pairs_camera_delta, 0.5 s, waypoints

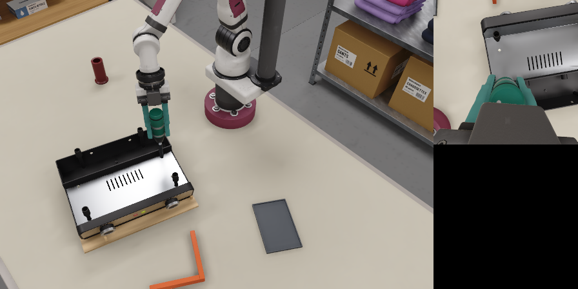R -153 -32 1076, 4 84 53, -98 14 -14, 34. Camera 970, 1 -65 -76

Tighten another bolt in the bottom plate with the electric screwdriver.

position x=+24 y=+22 z=-66 rotation rx=+10.5 ry=-1.7 rz=+1.1 grip=-34
